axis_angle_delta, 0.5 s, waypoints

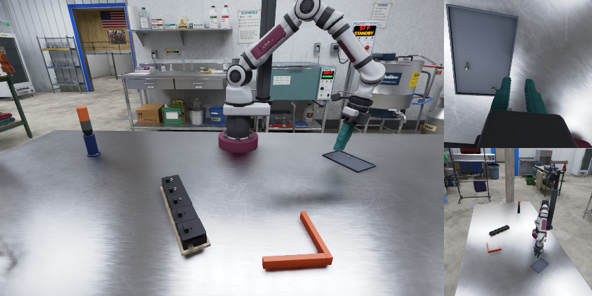R 157 353 826, -3 -19 -98, 55 -82 14, 19. Camera 896 -5 1137, -91 -7 -40, -7 100 -1

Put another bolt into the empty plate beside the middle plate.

position: -5.2 6.1 -3.0; rotation: 0.73 -0.17 -0.66 13.7
